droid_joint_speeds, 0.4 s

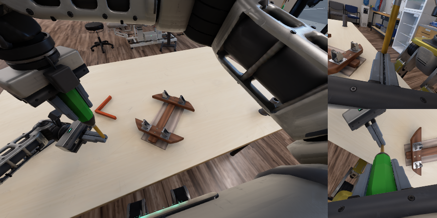R joints 104 -8 -83 82 -77 96 41, 340 128 303, 0 0 -100, 78 -62 0, 33. L joints 30 47 -49 82 -36 89 -103, 344 137 143, -40 -91 -1, -91 40 0, 1. Torso joints 408. Base. Head -15 50. Camera 115 -20 516, 62 -17 -77, -26 -97 0

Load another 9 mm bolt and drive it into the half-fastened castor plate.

[0.10, 0.01, -0.10, -0.01, 0.10, -0.10, 1.55, 0.79, 0.00, 0.00, 0.00, 0.00, 0.00, 0.00, 0.00, 1.00, 0.000, 0.000, 0.000, 0.000, 0.00, 0.00]
